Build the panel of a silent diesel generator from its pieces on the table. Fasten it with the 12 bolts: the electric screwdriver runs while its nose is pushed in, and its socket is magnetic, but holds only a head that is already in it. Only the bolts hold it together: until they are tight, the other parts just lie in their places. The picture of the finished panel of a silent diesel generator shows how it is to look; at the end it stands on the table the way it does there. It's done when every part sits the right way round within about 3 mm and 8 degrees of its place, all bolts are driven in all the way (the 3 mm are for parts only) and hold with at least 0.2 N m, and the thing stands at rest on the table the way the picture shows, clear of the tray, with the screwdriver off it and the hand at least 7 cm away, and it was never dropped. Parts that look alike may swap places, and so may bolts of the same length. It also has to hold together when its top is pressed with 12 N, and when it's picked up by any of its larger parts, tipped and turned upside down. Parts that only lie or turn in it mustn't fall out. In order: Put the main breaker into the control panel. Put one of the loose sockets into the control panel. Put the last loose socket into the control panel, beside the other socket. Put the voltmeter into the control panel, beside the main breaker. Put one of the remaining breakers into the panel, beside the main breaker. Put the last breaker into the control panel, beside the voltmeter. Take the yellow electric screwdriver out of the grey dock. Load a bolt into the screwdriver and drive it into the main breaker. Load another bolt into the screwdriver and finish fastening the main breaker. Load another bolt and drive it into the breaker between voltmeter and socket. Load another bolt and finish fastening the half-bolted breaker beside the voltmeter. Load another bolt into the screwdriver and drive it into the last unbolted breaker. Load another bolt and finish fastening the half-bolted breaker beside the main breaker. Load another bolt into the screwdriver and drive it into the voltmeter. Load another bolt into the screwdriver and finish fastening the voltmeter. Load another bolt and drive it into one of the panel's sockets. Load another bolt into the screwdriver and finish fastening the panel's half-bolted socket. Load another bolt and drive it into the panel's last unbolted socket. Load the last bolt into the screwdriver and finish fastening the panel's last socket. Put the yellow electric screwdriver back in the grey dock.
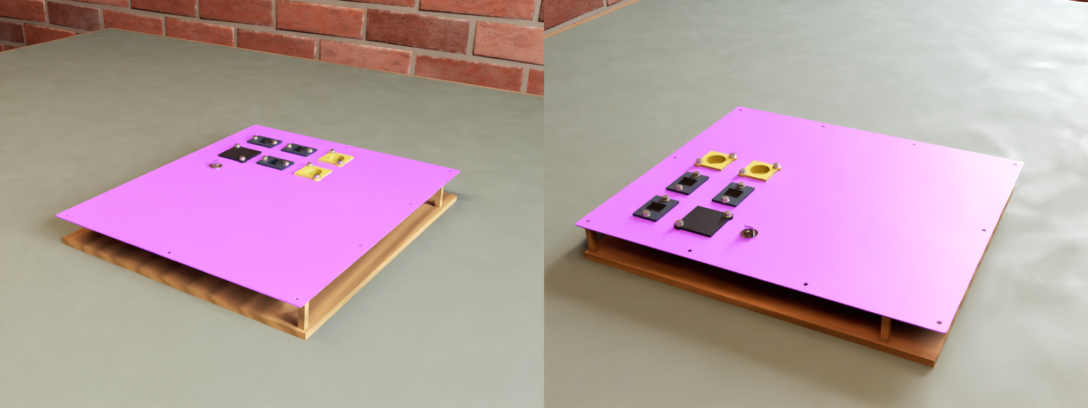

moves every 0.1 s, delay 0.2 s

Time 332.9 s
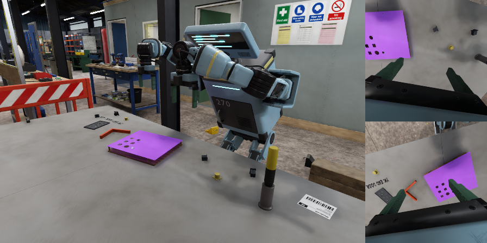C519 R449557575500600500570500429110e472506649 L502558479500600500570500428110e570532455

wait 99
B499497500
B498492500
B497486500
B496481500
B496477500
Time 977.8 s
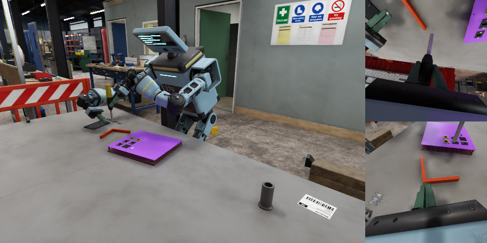C519 R378616589575555463469479407002e380579674 L395580561439570462553500415030e492575550

R514494470501516480500 L498505504
R515495474500511486500 L500503501500500500500
R518498478500507491500
R520500482500504496500 L500500500
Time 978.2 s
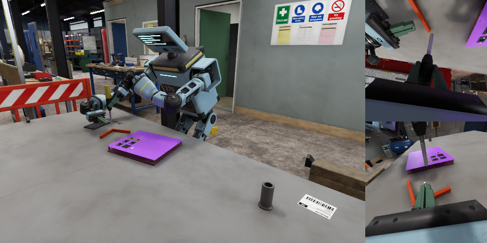C519 R384613575577529444442497419002e385585669 L393582565441570460556500417030e487576554

R518502485
R514501489
R510501492
R506500496
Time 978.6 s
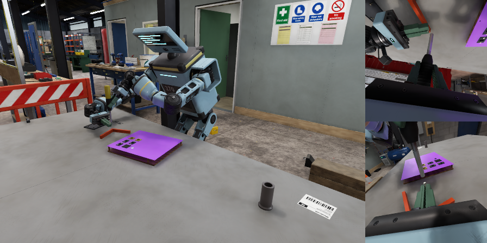C519 R392613567576525440438500422002e389589667 L392582565441570460556500417030e487576554

hold
hold
hold
hold
hold
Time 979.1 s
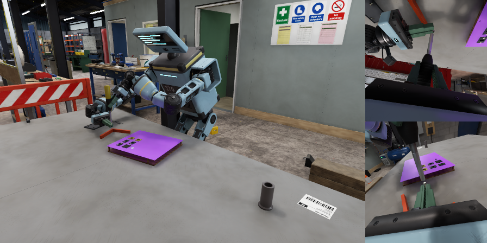C519 R394613566576525440438500422002e390590666 L392582564441570460556500417030e487576554

hold
hold
hold
hold
R500500500
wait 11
L501500500
L502502499
L502503498
L501503499
L500503500
L499504500
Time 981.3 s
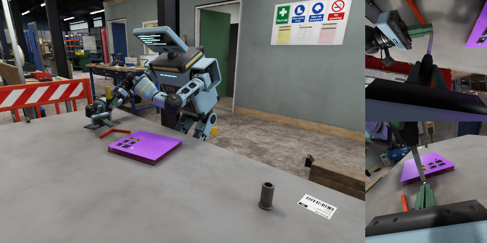C519 R394613566576525440438500422002e390590666 L393583564441570460556500417030e488577554

L499504500
L500504501
L501504501
L500499500
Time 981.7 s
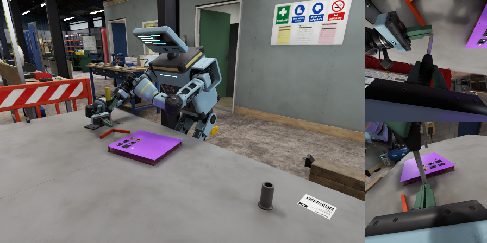C519 R394613566576525440438500422002e390590666 L393585564441570460556500417030e488578554

hold
L500498500
hold
hold
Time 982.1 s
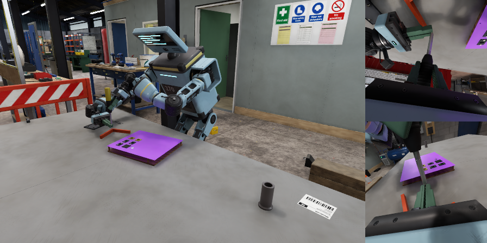C519 R394613566576526440438500422002e390590666 L393585564441570460556500417030e488578554

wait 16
L501500500
L501500501500502500500
L501500501500505500500
L500499501500509500500
L499499501500512500500
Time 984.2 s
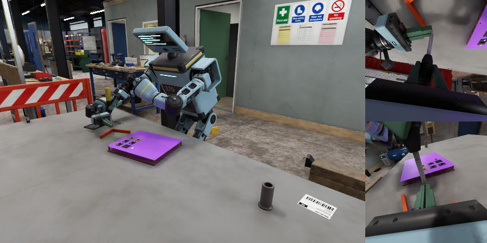C519 R394613566576525440438500422002e390590666 L393585564440570461555500417030e489578554

L499500501500515500500
L499500501500517500500
L500500501500518500500
L501499501500518500500
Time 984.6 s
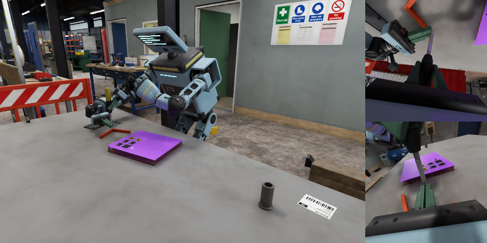C519 R394613566576525440438500422002e390590666 L392586564434570474537500407030e493579551

L501500501500518500500
L500500501500518500500
L500500501499518500500
L500500502499518500500
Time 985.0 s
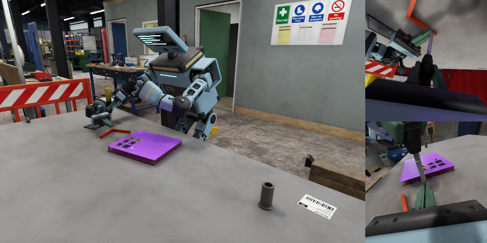C519 R394613566576525440438500422001e390590666 L392586565429570494509501400030e498579547

L501500501500517500500
L501500501500517500500
L501500501500518500500
L500500501499518500500
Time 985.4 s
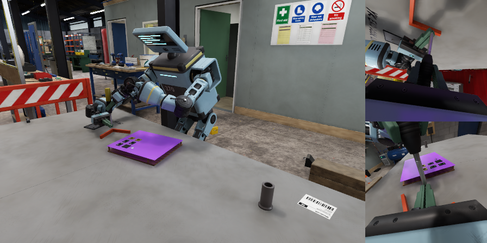C519 R394613566576526440438500422001e390590666 L392586566430570513482500402030e501577545

L500500501499518500500
L501500501499518500500
L501500501500518500500
L501500501500517500500
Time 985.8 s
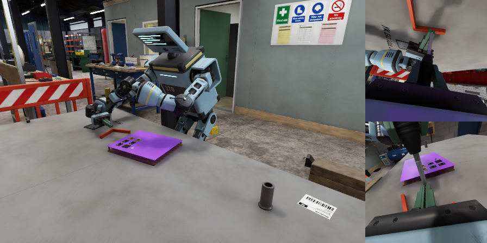C519 R394613566576526440438500422002e390590666 L392586566436570532455500411030e500576544

L500499501499505500500
L500499500499490500500
L500500499500486500500
L500500499500489500500
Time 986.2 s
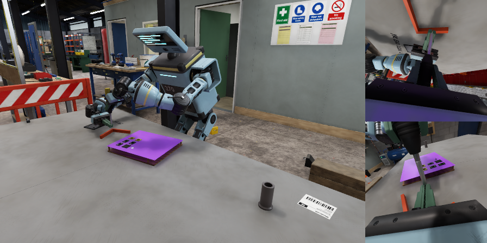C519 R394613566576525440438500422001e390590666 L392586566441570541443500418030e497574545

L500500499500494500500
hold
hold
hold
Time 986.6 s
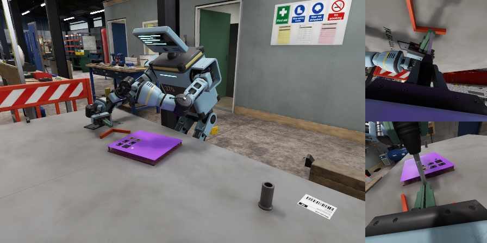C519 R394613566576525440438500422002e390590666 L392586566436570532455500411030e500575545

Le488527521
hold
hold
hold
hold
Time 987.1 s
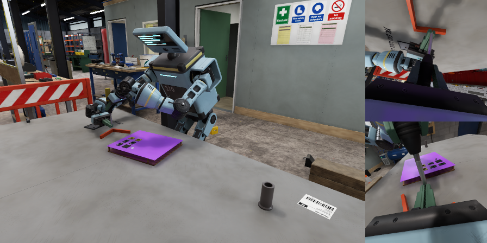C519 R394613566576526440438500422002e390590666 L393586566436570532455500411030e497582550

hold
hold
hold
hold
hold
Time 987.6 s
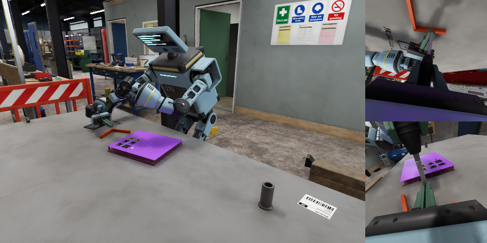C519 R394613566576526440438500422002e390590666 L393586566436570532455500411030e497582550

hold
R500500500500500500514
R500500500500500500508
hold
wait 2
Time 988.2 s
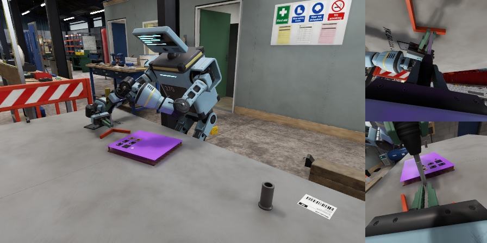C519 R394613566576526440438500422009e390590666 L393586566436570532455500411030e497582550

hold
hold
hold
hold
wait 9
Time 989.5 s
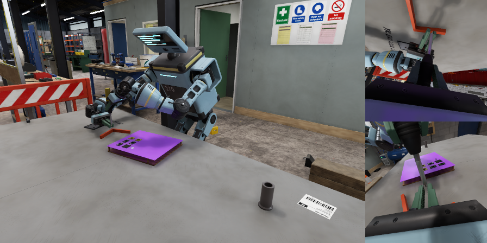C519 R394613566576525440438500422009e390590666 L393586566436570532455500411030e497582550

hold
hold
hold
hold
hold
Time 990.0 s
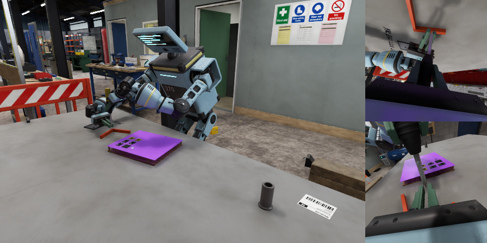C519 R394613566576525440438500422009e390590666 L393586566436570532455500411030e497582550

hold
hold
hold
hold
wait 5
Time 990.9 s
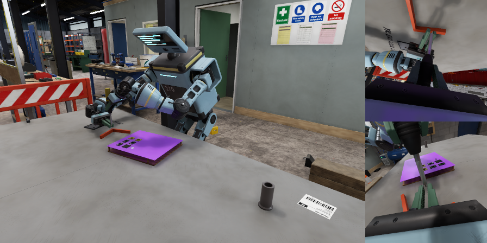C519 R394613566576526440438500422009e390590666 L393586566436570532455500411030e497582550

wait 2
R498499502 L500498500
R495498504 L500497500
R491497508 L502495497500499500500
R487496512 L506494493500498500500
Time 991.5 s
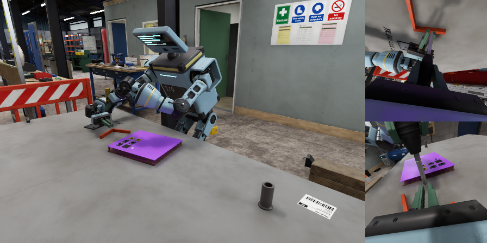C519 R393613566576526440438500422009e390590666 L392586566436570532455500411030e497582550

R484496515499497502500 L512496485500496500500
R483496517498494505500 L517498478500494500500
R484498520498490509500 L523501469500492500500
R486501523497485514500 L527503463500490500500
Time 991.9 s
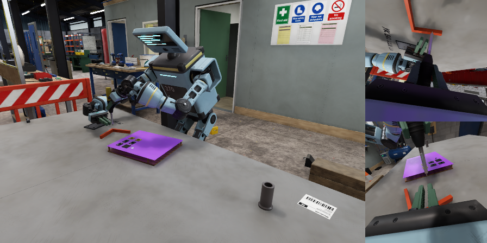C519 R388612571576526441439498421009e387588668 L395584563435570530458500409030e499582548

R487502524495481517500 L528504461500489501500
R488503524494478520500 L529505461500489500500
R488504525494477521500 L529504461500489500500
R487504525495477521500 L528504461500490500500
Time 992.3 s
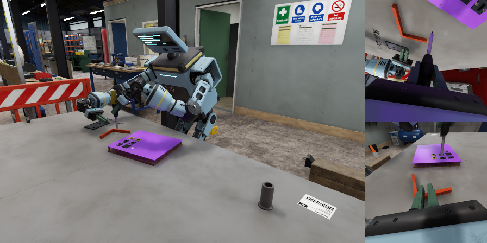C519 R381612582581541459463481409009e384580665 L408586545431570519474500403030e511584543

R485504525495476522500 L529505461500490500500
R484504525494476522500 L529505462500489500500
R484504525494477521500 L527506465500490500500
R483504524495477521500 L523507469500492500500
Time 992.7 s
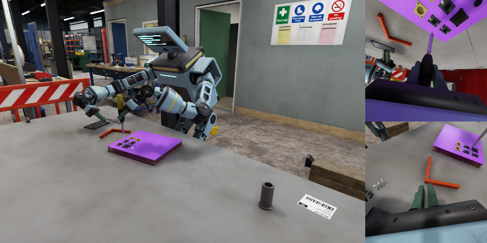C519 R375614592574565482506467406009e382572663 L421588528429570507490500401030e525585540

R483504524495477522500 L517507476500494500500
R483504523494477521500 L512507486500496500500
R482504524494477521500 L506505494
R481501524494477521500 L502504499
